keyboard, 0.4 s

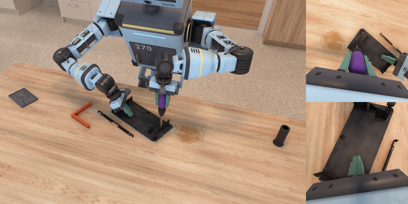R -102 912 983, 53 84 -7, -13 0 -99, 0. L 52 766 895, -1 100 -1, -95 0 30, 34. Base. Camera 942, 1 65 76, 100 -1 0

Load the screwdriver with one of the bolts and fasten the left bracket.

L> a1 f2 x9
